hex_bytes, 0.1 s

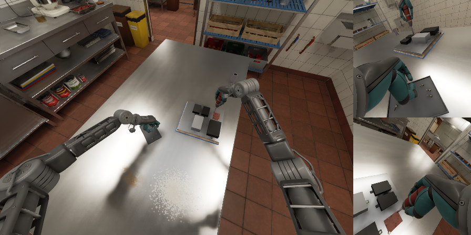R 263 565 468, -1 100 -4, -20 4 98, 27, tips 17 23 124, 23 65 125, 6 66 125, -10 44 56. L -144 685 329, 16 97 -18, -80 2 -60, 1, tips 18 -35 106, 18 -59 108, 6 -43 74, -10 -40 66. Base. Head 0 58. Camera 1476, 0 85 52, 100 0 0

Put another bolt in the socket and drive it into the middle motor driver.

800800800800800800E04800800800800800800800800800800800800800800800800800800FC7800800800800800800800800800800800800800800800800800
